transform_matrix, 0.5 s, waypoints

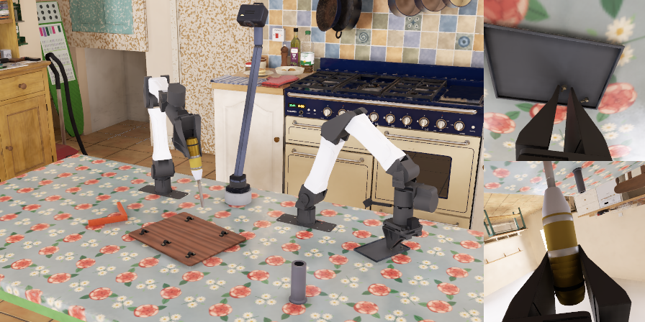R 330 35 1042, 53 77 -35, -80 59 8, 36. L 125 608 780, 2 4 -100, -87 50 0, 14. Camera 1764 1012 1600, -83 -47 -32, -49 87 -1
right matrix: -0.268 -0.802 0.534 0.330 -0.233 0.592 0.771 0.035 -0.935 0.082 -0.346 1.042; gripper: 0.036
left matrix: -0.497 -0.867 0.021 0.125 -0.867 0.498 0.037 0.608 -0.043 0.000 -0.999 0.780; gripper: 0.014

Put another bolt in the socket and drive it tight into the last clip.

right matrix: -0.266 -0.802 0.534 0.330 -0.233 0.591 0.772 0.035 -0.935 0.082 -0.344 1.042; gripper: 0.026
left matrix: -0.682 -0.727 0.080 0.129 -0.719 0.687 0.106 0.616 -0.132 0.015 -0.991 0.789; gripper: 0.012
